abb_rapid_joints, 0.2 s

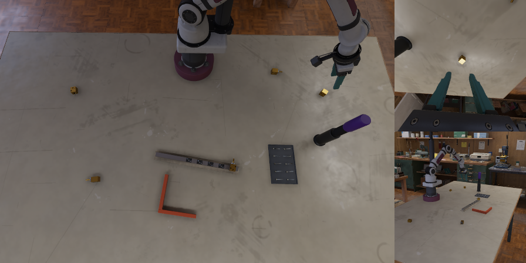R joints -72 40 90 4 32 -34, 143 524 117, 2 39 -92, -100 4 -1, 44. Camera 559 9 781, -30 1 -95, -1 100 1
MoveAbsJ [-72.3,40.4,89.8,4.4,32.2,-33.7], vmax, fine, tool0;
g_MoveTo 44.2;

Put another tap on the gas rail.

MoveAbsJ [-73.0,43.7,89.3,11.9,27.6,-40.4], vmax, fine, tool0;
